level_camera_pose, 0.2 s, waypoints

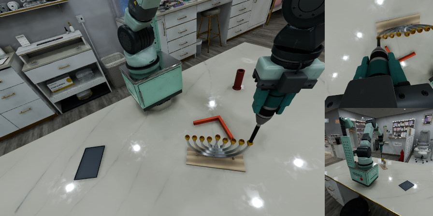R 220 283 264, -1 100 0, -98 -1 21, 37. Camera 1330, -10 68 72, 99 15 0
R555571316499600500402499521037

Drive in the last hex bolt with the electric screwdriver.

R555572316499600500402499521021
